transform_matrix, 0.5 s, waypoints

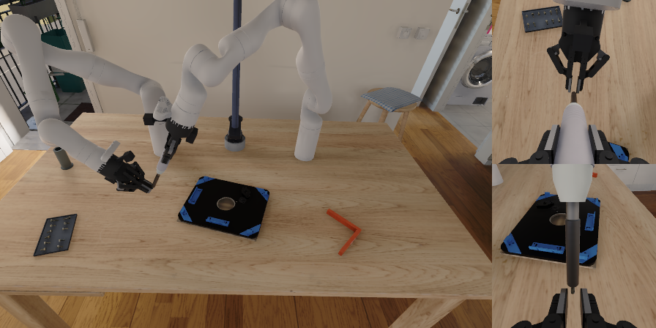R 410 -296 118, 7 78 -62, 100 -8 0, 13. L 417 -195 267, -4 -43 -90, -100 -2 5, 30. Camera 1072 28 783, -77 2 -64, 0 100 4
right matrix: 0.047 0.997 0.066 0.410 0.621 -0.081 0.779 -0.296 0.782 0.004 -0.623 0.118; gripper: 0.013
left matrix: 0.044 -0.998 -0.036 0.417 -0.901 -0.024 -0.434 -0.195 0.432 0.052 -0.900 0.267; gripper: 0.030

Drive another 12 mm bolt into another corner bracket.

right matrix: 0.003 0.998 0.060 0.429 0.748 -0.042 0.663 -0.369 0.664 0.043 -0.746 0.136
left matrix: 0.043 -0.999 -0.032 0.402 -0.941 -0.029 -0.338 -0.116 0.337 0.044 -0.941 0.274; gripper: 0.000
